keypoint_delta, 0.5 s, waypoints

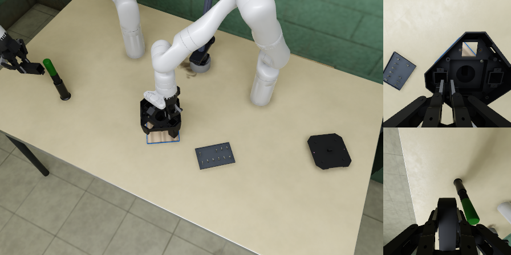R -641 963 864, 26 96 -5, 30 -3 95, 29. L -83 1068 715, 1 100 -1, -77 1 64, 10. Camera 1987, 0 85 52, 100 -1 0

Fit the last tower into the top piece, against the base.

R631519444607446513588445458 L564438519479496519466502508
